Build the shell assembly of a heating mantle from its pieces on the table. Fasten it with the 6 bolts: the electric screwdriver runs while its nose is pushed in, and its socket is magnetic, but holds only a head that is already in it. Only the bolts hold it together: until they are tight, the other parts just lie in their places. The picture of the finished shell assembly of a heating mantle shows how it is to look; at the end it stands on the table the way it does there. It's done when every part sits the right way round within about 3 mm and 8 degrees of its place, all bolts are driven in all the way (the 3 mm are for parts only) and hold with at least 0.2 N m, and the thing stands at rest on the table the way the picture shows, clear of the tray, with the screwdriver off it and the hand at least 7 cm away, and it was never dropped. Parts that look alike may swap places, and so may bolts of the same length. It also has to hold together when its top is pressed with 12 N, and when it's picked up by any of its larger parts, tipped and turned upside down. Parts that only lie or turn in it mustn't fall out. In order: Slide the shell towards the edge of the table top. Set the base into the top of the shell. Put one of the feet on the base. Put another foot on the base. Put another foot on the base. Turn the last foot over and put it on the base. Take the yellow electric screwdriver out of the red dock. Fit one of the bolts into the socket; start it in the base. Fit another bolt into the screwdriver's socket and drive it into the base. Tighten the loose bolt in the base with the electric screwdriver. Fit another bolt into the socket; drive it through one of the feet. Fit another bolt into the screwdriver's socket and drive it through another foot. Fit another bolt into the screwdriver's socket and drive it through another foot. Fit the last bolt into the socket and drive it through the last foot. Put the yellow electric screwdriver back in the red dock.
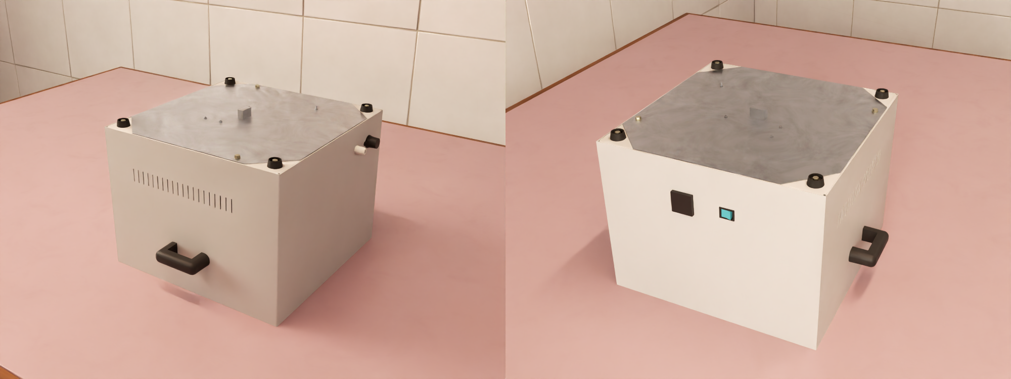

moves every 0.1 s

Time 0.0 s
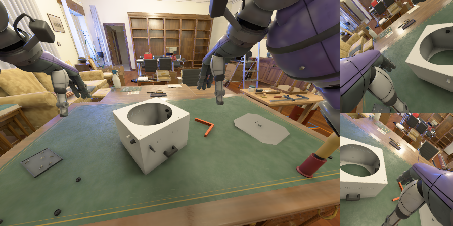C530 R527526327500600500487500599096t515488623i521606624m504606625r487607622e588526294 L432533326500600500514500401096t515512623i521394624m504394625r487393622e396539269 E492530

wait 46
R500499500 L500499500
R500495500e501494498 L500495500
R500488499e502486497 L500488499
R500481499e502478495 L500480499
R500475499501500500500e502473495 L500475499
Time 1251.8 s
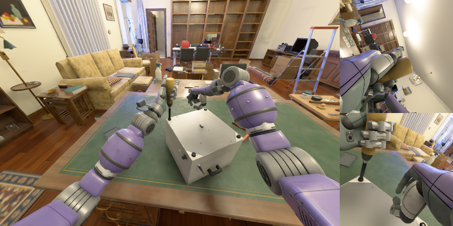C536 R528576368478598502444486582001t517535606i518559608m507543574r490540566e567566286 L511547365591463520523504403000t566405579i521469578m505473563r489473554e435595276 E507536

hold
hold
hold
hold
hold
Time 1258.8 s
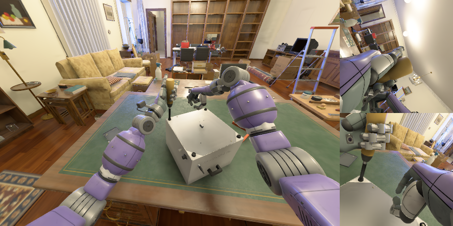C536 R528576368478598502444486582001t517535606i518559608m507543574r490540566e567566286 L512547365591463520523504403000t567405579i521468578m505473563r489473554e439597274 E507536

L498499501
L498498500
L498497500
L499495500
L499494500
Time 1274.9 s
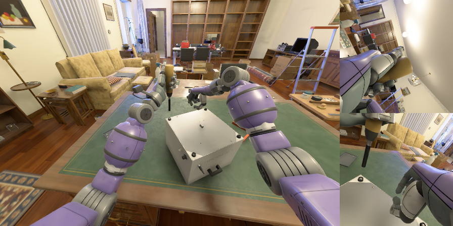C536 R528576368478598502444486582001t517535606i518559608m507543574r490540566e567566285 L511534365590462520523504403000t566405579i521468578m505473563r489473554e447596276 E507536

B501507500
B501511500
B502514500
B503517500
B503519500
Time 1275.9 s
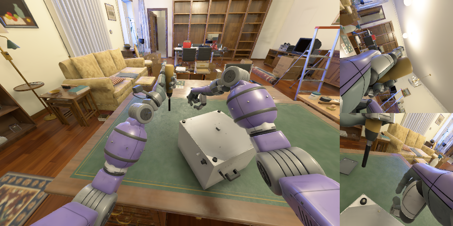C536 R528576368478598502444486582001t517535606i518559608m507543574r490540566e567566285 L511534365590462520523504403000t566405579i521468578m505473563r489473554e447596276 E507536

B505534500
B505535501
B506537501
B506538500
B506539500
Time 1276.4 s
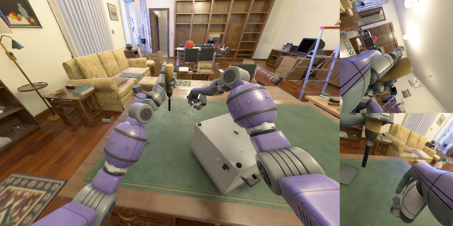C536 R528576368478598502444486582001t517535606i518559608m507543574r490540566e567566285 L511534365590462520523504403000t566405579i521468578m505473563r489473554e447596276 E507536

B506540500
B506540500
B506541500
B506541500
B506541500
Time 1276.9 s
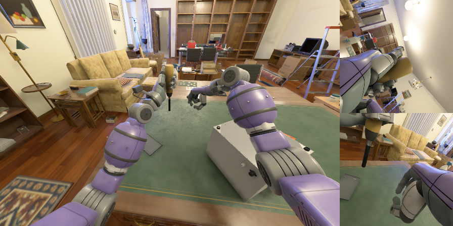C536 R528576368478598502444486582001t517535606i518559608m507543574r490540566e567566285 L511534365590462520523504403000t566405579i521468578m505473563r489473554e447596276 E507536

B506540500
B506539500
B505538500
B505538500
B505537501
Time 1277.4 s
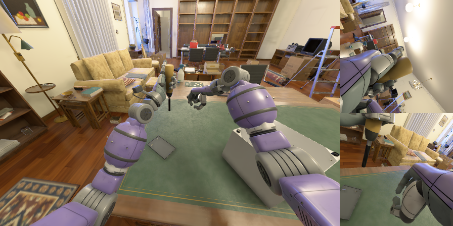C536 R528576368478598502444486582001t517535606i518559608m507543574r490540566e567566285 L511534365590462520523504403000t566405579i521468578m505473563r489473554e447596276 E507536

B505535501
B505533500
B505530500
B504528500
B504526500
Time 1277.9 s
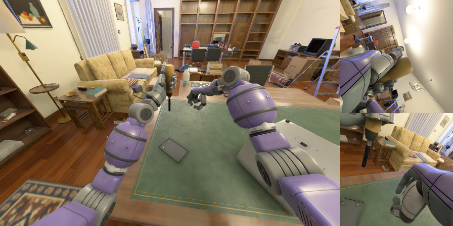C536 R528576368478598502444486582001t517535606i518559608m507543574r490540566e567566285 L511534365590462520523504403000t566405579i521468578m505473563r489473554e447596276 E507536

B504524500
B503521500
B502518500
B502515500
B502512500
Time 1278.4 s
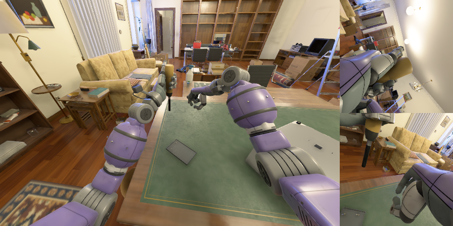C536 R528576368478598502444486582001t517535606i518559608m507543574r490540566e567566285 L511534365590462520523504403000t566405579i521468578m505473563r489473554e447596276 E507536

B502509500
B501505500
hold
hold
hold
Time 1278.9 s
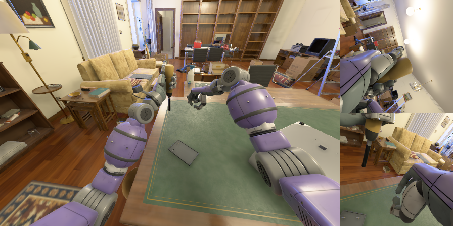C536 R528576368478598502444486582001t517535606i518559608m507543574r490540566e567566285 L511534365590462520523504403000t566405579i521468578m505473563r489473554e447596276 E507536

hold
hold
hold
hold
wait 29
R498501499500501500500t500504500i500496500
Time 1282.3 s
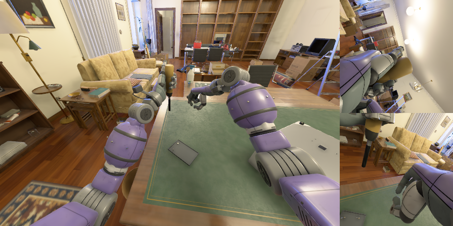C536 R528576368478598502444486582001t517535606i518559608m507543574r490540566e567566285 L511534365590462520523504403000t566405579i521468578m505473563r489473554e447596276 E507536

R493504496500505499500i500495500e504504497
R487513492499508497500
R483527489498511496500t500502500i500495500e501518490
R480539488498513496500t500502500i500496500
R481543488498514496500t500503500
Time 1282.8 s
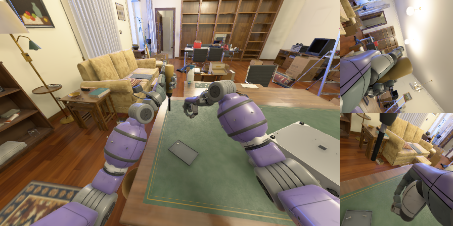C536 R520588364485599502459491591000t517540607i519553608m507543574r490540566e567573281 L511534365590462520523504403000t566405579i521468578m505473563r489473554e447596276 E507536

R481545487498514496500t500504500e496522486
R482545487498514495500t501502498i501497498r500500499
R482545487498514495500t501504497i501494496m500500497r500500497e491518488
R480544487499514496500t501504497
R482543488499514496500m500500497r500500497
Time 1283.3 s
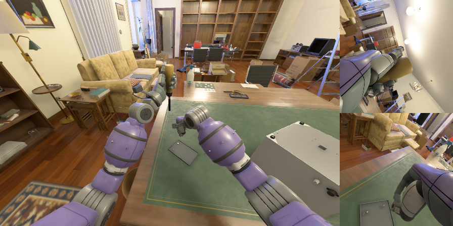C536 R511612357493600502484497599000t518541606i519551607m507543571r490540563e562584275 L511534365590462520523504403000t566405579i521468578m505473563r489473554e447596276 E507536

R482543488498513496500m500500497r500500497
R483542488498512496500m500500497r500500497
R486536490499510496500m500500497r500500497
R490530493499508497500m500500497r500501497
R494522496m500500497
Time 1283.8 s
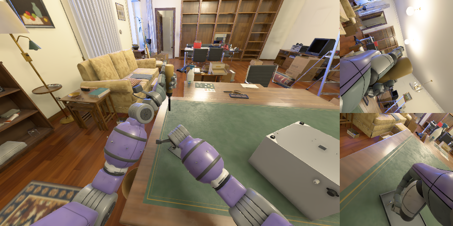C536 R504631352499600500502501600000t518541606i519551607m507544567r490541559e551591270 L511534365590462520523504403000t566405579i521468578m505473563r489473554e447596276 E507536

R497515498500502499500m500500497r500501497
Rm500500497r500501498
Rm500501498
Rm500501498r500501499
R500500500r500501499
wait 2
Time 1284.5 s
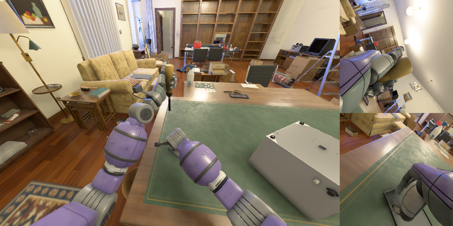C536 R503634352500600500503500600000t518541606i519551607m507545563r490543556e550592269 L511534365590462520523504403000t566405579i521468578m505473563r489473554e447596276 E507536

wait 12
R500501500
R500504500
R500507500
R499507500
R499505500
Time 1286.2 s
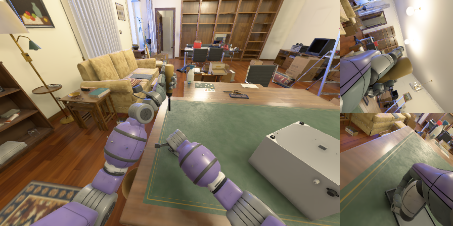C536 R503636352500600500503500600000t518541606i519551607m507545563r490543556e549593268 L511534365590462520523504403000t566405579i521468578m505473563r489473554e447596276 E507536

R499503500
R500502500
R501501500
R503500499
R504500500
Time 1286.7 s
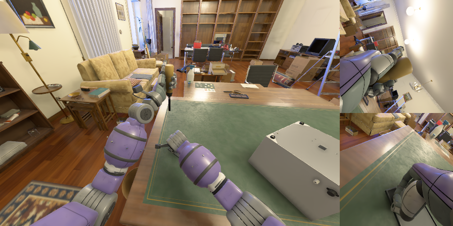C536 R504637352500600500503500600000t518541606i519551607m507545563r490543556e549593268 L511534365590462520523504403000t566405579i521468578m505473563r489473554e447596276 E507536

R504502500
R504503500
R504502500
R504501500
R504500500
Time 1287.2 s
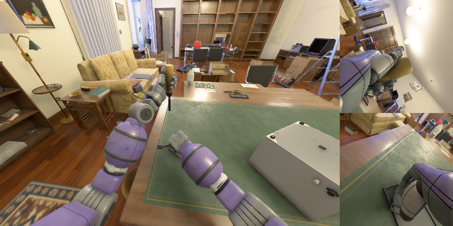C536 R506638352500600500503500600000t518541606i519551607m507545563r490543556e551593268 L511534365590462520523504403000t566405579i521468578m505473563r489473554e447596276 E507536

R503500499
R503500499i501495498
R503500500
R504500500
R506500500
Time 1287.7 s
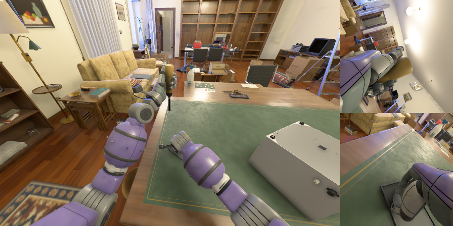C536 R508638352500600500503500600000t518540606i519551608m507545563r490543556e552593267 L511534365590462520523504403000t566405579i521468578m505473563r489473554e447596276 E507536

R507500500
R507500500
R507500499e508499500
R507500499
R508500500
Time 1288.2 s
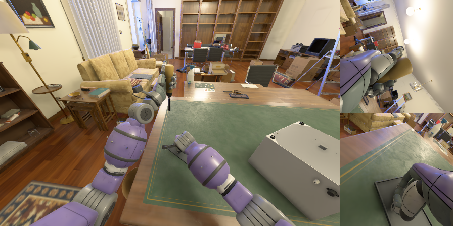C536 R511638352500600500503500600000t518540606i519551608m507545563r490543556e555593267 L511534365590462520523504403000t566405579i521468578m505473563r489473554e447596276 E507536

R507500500
R507500500
R507500500
R507500500
R505500500
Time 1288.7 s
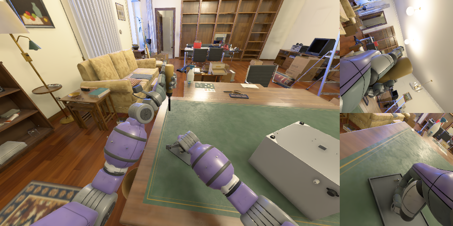C536 R515638352500600500503500600000t518540606i519551608m507545563r490543556e558594266 L511534365590462520523504403000t566405579i521468578m505473563r489473554e447596276 E507536

R503500500
R500498500
R498495500
R497490500
R498488500
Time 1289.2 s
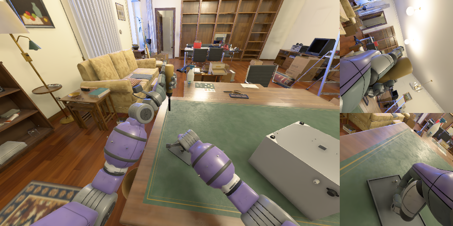C536 R515635352500600500503500600000t518540606i519551608m507545563r490543556e558593266 L511534365590462520523504403000t566405579i521468578m505473563r489473554e447596276 E507536

R499492500
hold
hold
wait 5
R502495499t500503498i500497498m499500501r500500501
R504487498t500499499i499503499m499499505r500498505
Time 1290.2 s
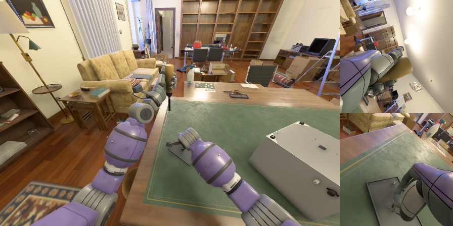C536 R515633352500600500503500600000t517540606i519551608m506545563r490543556e559593267 L511534365590462520523504403000t566405579i521468578m505473563r489473554e447596276 E507536

R513483496500498500500t500494501i499509500m499499509r500498508
R525484493500497500500t500492502i499510500m500499506r500500507
R534488490500497501500t500494501r500499506
R536490489500497501500m500500502
R532492490500497500500t500499499e530495489
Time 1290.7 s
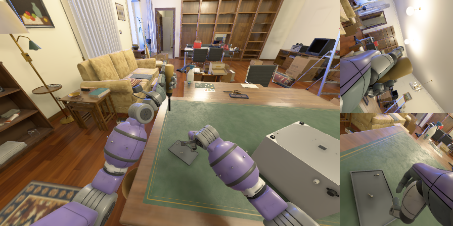C536 R529625347499600500498500600004t517533607i518561608m506543571r490540566e570593262 L511534365590462520523504403000t566405579i521468578m505473563r489473554e447596276 E507536

R526494492500497500500m500500502
R516497495m500500502
R507499498499499500500m500500502
hold
hold
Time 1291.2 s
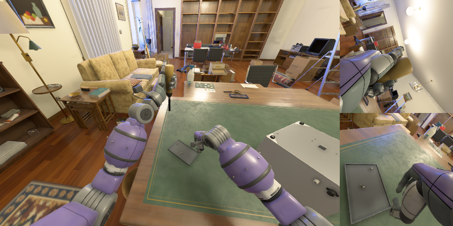C536 R535625346499600500496500600005t517533606i518562608m506543574r490540566e578591259 L511534365590462520523504403000t566405579i521468578m505473563r489473554e447596276 E507536

R500500500
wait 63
E500502
E492515
E479539
E467559
E466561
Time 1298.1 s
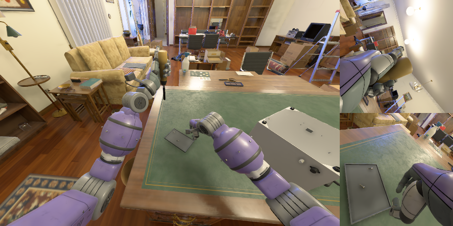C543 R528622349500600500489500599005t517533606i518562608m506543574r490540566e575589266 L502531366589462526529504404000t566405579i521468578m505473563r489473554e444594274 E503543

E476543
hold
hold
hold
hold
hold
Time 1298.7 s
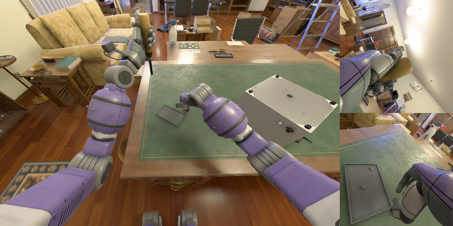C551 R518619353500600500481500598005t517533606i518562608m506543574r490540566e572586274 L491529368586462533537504407000t566405579i521468578m505473563r489473554e441591271 E498552

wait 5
R500499500 L500502501499500500500
R500496500 L500512506494501499500
R499494500 L501524511489501498500e502502497
R496495499500502501500 L500532514486501496500
R492497498500504501500 L501537518483501496500e498501499
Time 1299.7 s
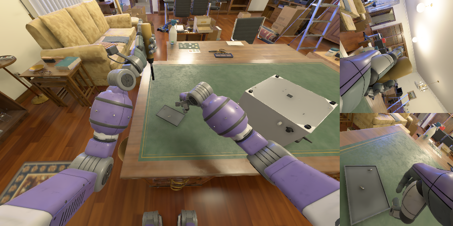C551 R517618353499600500482500598005t517533606i518562608m506543574r490540566e572586275 L491538372585463537536490407000t566405579i521468578m505473563r489473554e442592270 E498551

R490500498500504500500 L501538518482502496500e492498503
R489501498500505500500 L500539518482502496500e489495504
R488503497500506500500 L500537517483501496500e489493506
R488506497500506500500 L500538519482501496500
R487507497500506500500 L500538518482501496500e496493509
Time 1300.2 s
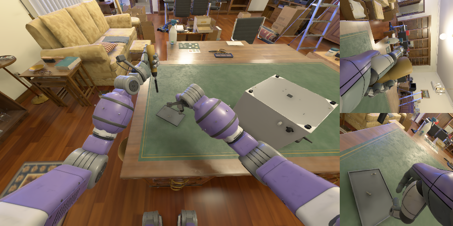C551 R511619352499600500492500600005t517533606i518562608m506543574r490540566e566588275 L491558382583469545531458415000t566405579i521468578m505473563r489473554e437589273 E498552

R487506497500506499500 L502538518482502496500e494490511
R487507496500506499500 L500539518482502496500
R489508498501505500500 L498536517483501496500
R492509498500504500500 L500538518482501496500e504487515
R495510498 L503538518482502497500
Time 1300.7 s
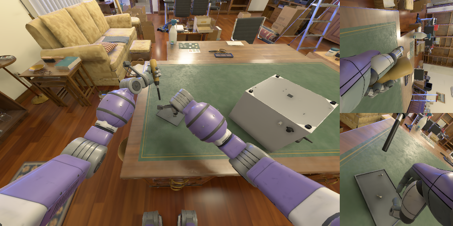C551 R505623350499600500501500600005t517533606i518562608m506543574r490540566e559590274 L491579392582477552523431431000t566405579i521468578m505473563r489473554e437584279 E498552

R497509499500501500500 L501538519482502497500
R499509500 L499536518483501497500
R500508500 L499531516485501497500
R500507500 L500522511489501498500
L499513507493500499500
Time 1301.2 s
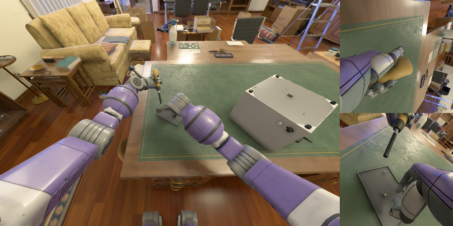C551 R505627350499600500502500600005t517533606i518562608m506543574r490540566e558591273 L491596400583485554516414451000t566405579i521468578m505473563r489473554e444575289 E498552

L499504503
hold
hold
R501500500
hold
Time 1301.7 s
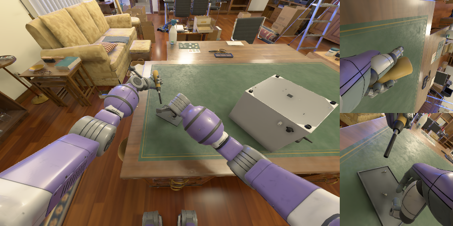C551 R505628350499600500502500600005t517533606i518562608m506543574r490540566e558591273 L491597401583486555516413454000t566405579i521468578m505473563r489473554e445573290 E498552

L500499500
hold
hold
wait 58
R498501500
R493503500
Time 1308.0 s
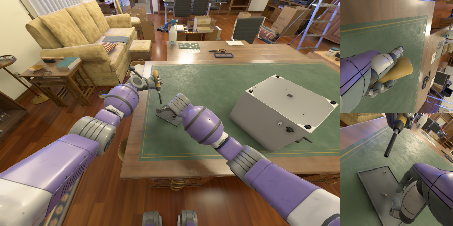C551 R504628350499600500502500600005t517533606i518562608m506543574r490540566e558591273 L491597401583486555516413453000t566405579i521468578m505473563r489473554e445574289 E498552

R489506501
R488508501
R490509501
R493509501
R496508500
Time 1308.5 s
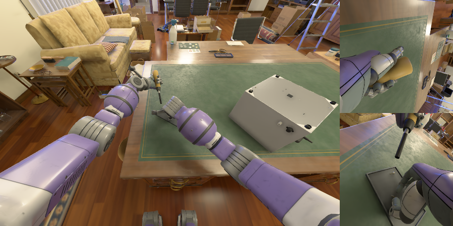C551 R499632351499600500502500600005t517533606i518562608m506543574r490540566e553591274 L491597401582486555516413453000t566405579i521468578m505473563r489473554e445574289 E498552

hold
hold
hold
R500500500
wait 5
R500500500
R500501500
hold
R500501500
hold
hold
R500501499
Ri499499501
hold
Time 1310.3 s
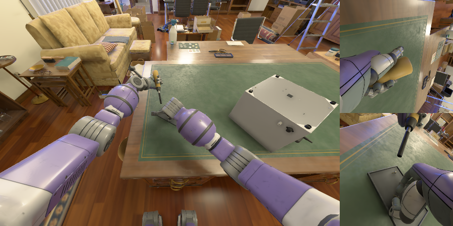C551 R499633351499600500502500600005t517533606i518561608m506543574r490540566e553592273 L491597401583486555516413453000t566405579i521468578m505473563r489473554e445574290 E498552

hold
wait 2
Re487507490
hold
hold
R501502500i500499500
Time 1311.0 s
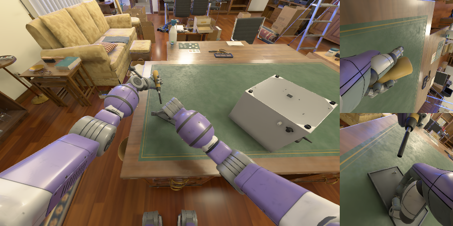C551 R499633351499600500502500600004t517533606i518560608m506543574r490540566e550593271 L491597401583486555516413453000t566405579i521468578m505473563r489473554e445573290 E498551

Rt500505500i500495500
hold
Ri500495500
Rt500502500i500495500
hold
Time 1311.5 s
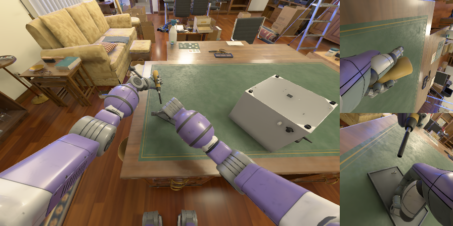C551 R499633351499600500502500600000t517538607i519554607m506543574r490540566e550594271 L491597401583486555516413453000t566405579i521468578m505473563r489473554e445573290 E498552

Rt500502500i500496500
Rt500502500
Rt500504500
Rt500500499i500499500
Rt501502498i501497498m500500499r500500498
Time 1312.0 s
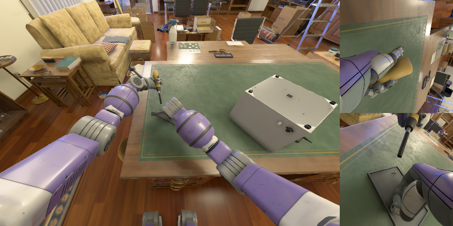C551 R499633351499600500502500600000t517539606i519553608m506543574r490540566e550594271 L491597401583486555516413453000t566405579i521468578m505473563r489473554e445573290 E498551

Ri501496498m500500497r500500497
Rt501503498
Rt500503499m500500497r500500497
Rm500500497r500500497
Rm500500497
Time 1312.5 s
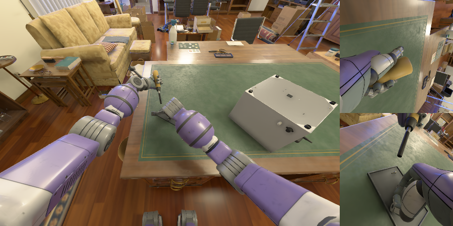C551 R499633351499600500502500600000t518539606i520552607m506543569r490540561e550594271 L491597401583486555516413453000t566405579i521468578m505473563r489473554e445573290 E498552

Rm500500497r500501498
Rr500501498
Rm500501498
Rr500501498
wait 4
R500495500
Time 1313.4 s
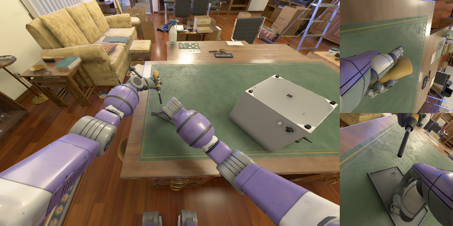C551 R499633351499600500502500600000t518539606i519552608m506544566r490542558e550593271 L491597401583486555516413453000t566405579i521468578m505473563r489473554e445573290 E498551

R501488500500498499500
R502487499500489500500i501496498
R504493497500478500500
R505497496500471500500
R505499495500469500500t500504498i500495497m500500499
